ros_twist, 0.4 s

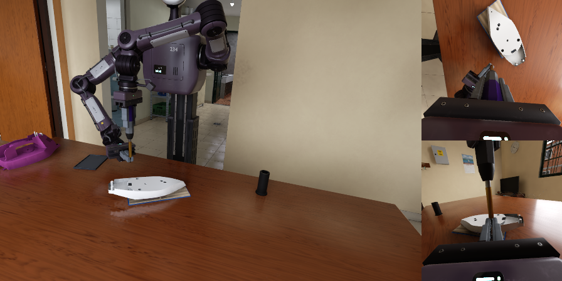R 438 -13 97, 59 81 -1, 81 -59 1, 3. L 443 -5 244, 0 0 -100, 100 -1 0, 29. Base. Camera 1191 495 493, -92 -22 -32, -26 96 8

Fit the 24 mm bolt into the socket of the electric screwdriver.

right_twist: {linear: {x: -0.001, y: 0.000, z: 0.000}, angular: {x: 0.00, y: 0.00, z: 0.00}}
right_gripper: {position: 0.005}
left_twist: {linear: {x: 0.000, y: 0.000, z: 0.000}, angular: {x: 0.00, y: 0.00, z: 0.00}}
left_gripper: {position: 0.000}
cmd_vel: {linear: {x: 0.000, y: 0.000}, angular: {z: 0.000}}
